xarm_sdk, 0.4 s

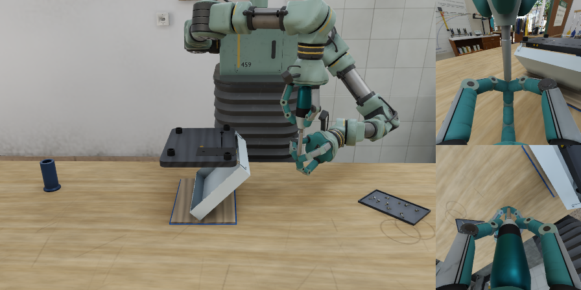R 540 86 236, 1 -3 -100, -95 -32 0, 23, tips 0 -19 146, 18 11 146, -15 9 146. L 544 78 126, 70 -71 -8, -60 -64 48, 0, tips 0 8 132, 7 -4 132, -7 -4 132. Base. Camera 1416 -90 515, -93 -4 -37, -4 100 -1
right.set_servo_cartesian([539.6, 85.7, 235.8, -179.9, -1.8, -71.5])
right.set_gripper_position(138)
right.move_thumb(0.0, -18.9, 146.0)
right.move_index(18.4, 11.2, 145.8)
right.move_middle(-15.4, 9.4, 146.3)
left.set_servo_cartesian([543.7, 78.2, 126.0, 99.2, -60.9, 36.7])
left.set_gripper_position(0)
left.move_thumb(0.0, 7.6, 132.4)
left.move_index(6.5, -4.3, 132.5)
left.move_middle(-6.9, -4.0, 132.0)
base.move(0.0, 0.0, 0.0)

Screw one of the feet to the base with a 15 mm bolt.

right.set_servo_cartesian([539.4, 85.0, 235.6, -177.7, -0.7, -119.9])
right.set_gripper_position(50)
right.move_thumb(2.0, 5.1, 132.9)
right.move_index(-14.7, -9.5, 119.8)
right.move_middle(12.1, -6.1, 126.2)
left.set_servo_cartesian([543.6, 78.4, 126.7, 99.0, -60.9, 36.9])
left.move_thumb(0.0, 3.6, 129.4)
left.move_index(3.1, -1.3, 129.9)
left.move_middle(-2.4, -1.4, 129.2)
base.move(0.0, -0.1, 0.0)
